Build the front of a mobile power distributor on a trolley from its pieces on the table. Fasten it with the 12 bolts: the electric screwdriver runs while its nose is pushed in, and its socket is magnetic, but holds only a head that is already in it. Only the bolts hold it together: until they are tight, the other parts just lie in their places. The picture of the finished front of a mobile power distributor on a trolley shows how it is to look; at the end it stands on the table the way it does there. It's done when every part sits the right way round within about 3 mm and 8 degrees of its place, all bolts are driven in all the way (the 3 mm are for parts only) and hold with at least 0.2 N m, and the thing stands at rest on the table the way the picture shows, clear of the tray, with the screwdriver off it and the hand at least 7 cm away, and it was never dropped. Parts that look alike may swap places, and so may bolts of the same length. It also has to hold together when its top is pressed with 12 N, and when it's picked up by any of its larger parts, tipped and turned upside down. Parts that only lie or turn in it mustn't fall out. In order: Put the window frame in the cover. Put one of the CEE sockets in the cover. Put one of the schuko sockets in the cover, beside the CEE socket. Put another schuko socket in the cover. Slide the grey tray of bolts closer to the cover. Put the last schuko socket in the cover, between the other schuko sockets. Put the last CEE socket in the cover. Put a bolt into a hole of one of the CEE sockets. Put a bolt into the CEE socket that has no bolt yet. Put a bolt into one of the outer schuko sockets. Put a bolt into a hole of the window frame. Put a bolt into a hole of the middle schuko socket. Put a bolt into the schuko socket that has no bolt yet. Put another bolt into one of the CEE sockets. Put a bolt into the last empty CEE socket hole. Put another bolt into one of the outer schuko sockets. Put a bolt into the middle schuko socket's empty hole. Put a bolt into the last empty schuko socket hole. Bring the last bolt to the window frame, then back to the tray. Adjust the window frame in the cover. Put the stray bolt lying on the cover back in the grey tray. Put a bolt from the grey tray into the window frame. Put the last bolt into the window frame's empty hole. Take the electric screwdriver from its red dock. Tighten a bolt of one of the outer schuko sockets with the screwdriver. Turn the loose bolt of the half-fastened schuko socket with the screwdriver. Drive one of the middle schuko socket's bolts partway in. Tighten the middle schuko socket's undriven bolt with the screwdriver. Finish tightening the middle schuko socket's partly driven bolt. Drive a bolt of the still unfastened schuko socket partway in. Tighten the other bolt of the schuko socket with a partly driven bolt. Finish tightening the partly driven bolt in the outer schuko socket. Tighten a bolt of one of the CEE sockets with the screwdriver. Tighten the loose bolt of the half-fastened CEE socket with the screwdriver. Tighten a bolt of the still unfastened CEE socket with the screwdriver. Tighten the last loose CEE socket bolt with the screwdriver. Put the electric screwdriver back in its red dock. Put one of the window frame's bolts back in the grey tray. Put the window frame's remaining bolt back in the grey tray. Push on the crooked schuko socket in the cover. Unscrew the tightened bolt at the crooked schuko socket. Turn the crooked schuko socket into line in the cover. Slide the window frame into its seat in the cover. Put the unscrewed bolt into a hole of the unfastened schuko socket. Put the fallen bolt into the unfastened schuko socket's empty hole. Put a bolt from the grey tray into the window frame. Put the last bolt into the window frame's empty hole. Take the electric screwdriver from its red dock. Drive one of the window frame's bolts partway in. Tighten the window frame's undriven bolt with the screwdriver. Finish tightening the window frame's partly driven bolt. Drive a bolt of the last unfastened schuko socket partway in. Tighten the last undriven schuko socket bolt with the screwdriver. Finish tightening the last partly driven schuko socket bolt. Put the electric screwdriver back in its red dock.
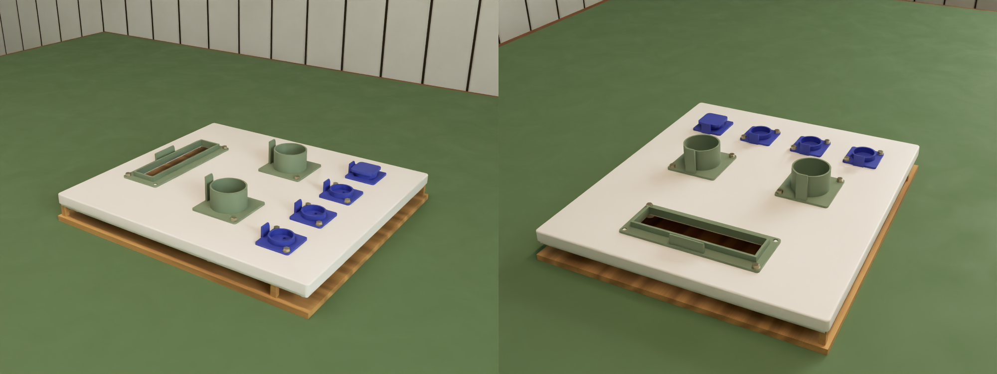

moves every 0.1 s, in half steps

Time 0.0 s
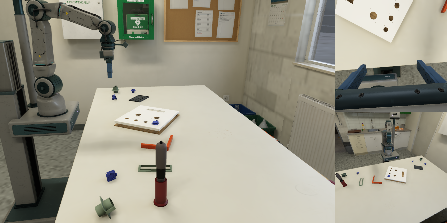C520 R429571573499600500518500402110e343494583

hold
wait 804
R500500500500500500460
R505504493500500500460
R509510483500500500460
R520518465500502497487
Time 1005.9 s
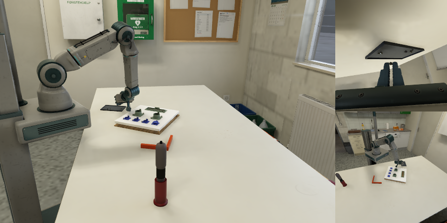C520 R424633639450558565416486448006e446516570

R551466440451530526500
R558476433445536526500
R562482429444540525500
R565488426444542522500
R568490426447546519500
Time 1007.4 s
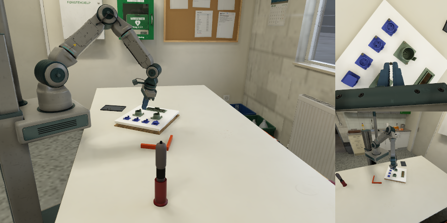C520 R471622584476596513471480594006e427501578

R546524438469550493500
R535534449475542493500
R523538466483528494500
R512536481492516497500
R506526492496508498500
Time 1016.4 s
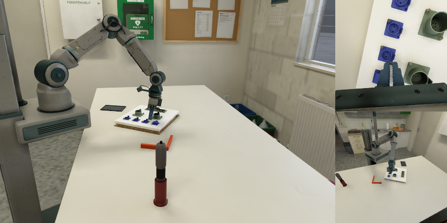C520 R480632572483599501504500600006e431511584

R499506499500500497500
R499510499500500494500
hold
R501504501
R501504501
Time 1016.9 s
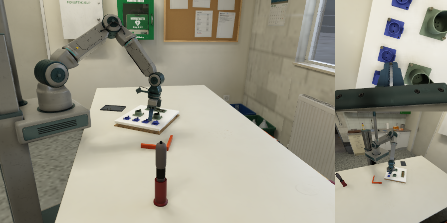C520 R479634572485599501504500600006e431511585

R500506500
hold
hold
R501500499
hold
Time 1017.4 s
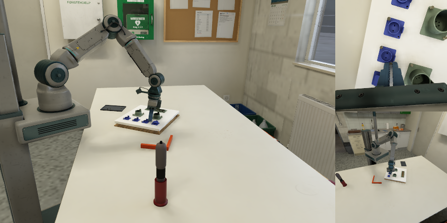C520 R479634572485599501504500600006e431512585

hold
hold
R500502500
hold
hold
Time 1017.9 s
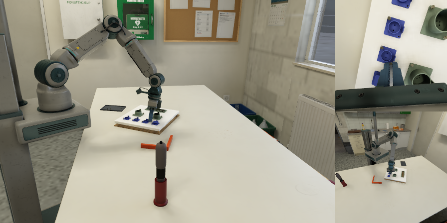C520 R480635572485599501504500600006e431512585

hold
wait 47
R500502500
hold
R499504501
hold
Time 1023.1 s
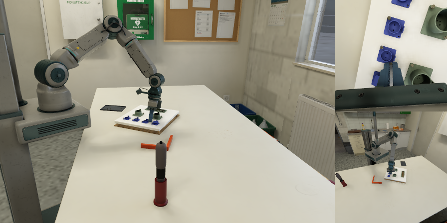C520 R480635572485599501504500600006e432512585

R499504501
R499504501
hold
hold
hold
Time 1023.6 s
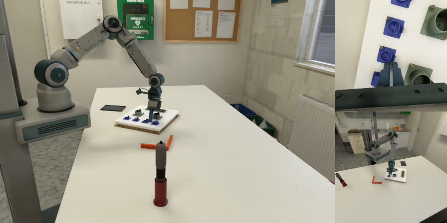C520 R479635573485599501504500600006e431512585

hold
hold
hold
hold
hold
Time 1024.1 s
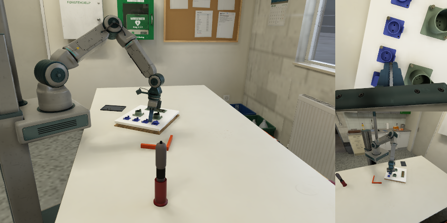C520 R479635573485599501504500600006e431512585

hold
hold
hold
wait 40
R500504500501500501514
R500502500501500501506
